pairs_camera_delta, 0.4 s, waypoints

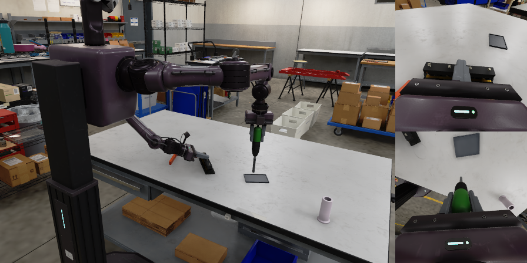R 254 31 1234, -2 94 35, 100 4 -4, 34. L 46 136 1534, 91 29 29, 19 35 -92, 0. Base. Camera 719, 2 -94 -35

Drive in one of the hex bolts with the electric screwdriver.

R: position x=+0 y=-1 z=+0 grip=-16 | L: position x=-3 y=+8 z=+3 rotation rx=-0.2 ry=-0.5 rz=+1.4 | base forward=+0 left=+0 turn_left=+0.0
